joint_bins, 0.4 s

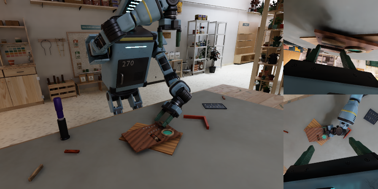R joints 126 6 -71 70 -82 114 -112, 498 -12 454, 0 0 -100, 0 100 0, 110. L joints 61 -2 -38 57 70 -69 109, 533 -100 47, -6 -79 -62, 100 -7 0, 62. Torso joints 456. Base. Camera 1143 -611 472, -80 52 -31, 55 83 -3

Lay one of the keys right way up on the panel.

128 128 128 128 128 128 128 255 127 127 128 123 129 130 123 117 128 128 128 128
